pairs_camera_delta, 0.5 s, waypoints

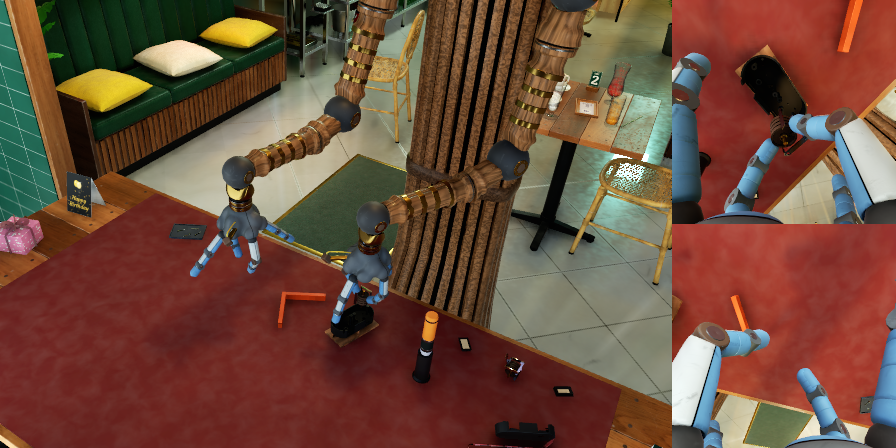R -253 99 1691, -3 81 58, -55 -50 67, 56, tips 0 -38 179, 146 0 157, 0 38 179, -146 0 157. L 76 193 1680, -5 74 67, -76 -47 45, 26, tips 0 22 178, 116 0 177, 0 -23 178, -116 0 177. Base. Camera 1267, 4 -81 -58

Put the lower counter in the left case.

R: position x=+0 y=+0 z=+0 grip=+1 index index_x=+1 index_y=+0 index_z=+0 ring ring_x=-1 ring_y=+0 ring_z=+0 | L: position x=+6 y=+20 z=+21 rotation rx=-0.3 ry=+3.8 rz=-2.6 grip=-15 thumb thumb_x=+0 thumb_y=-12 thumb_z=-6 index index_x=+0 index_y=+0 index_z=-1 middle middle_x=+0 middle_y=+18 middle_z=-9 ring ring_x=+0 ring_y=+0 ring_z=-1 | base forward=+0 left=+0 turn_left=+0.0
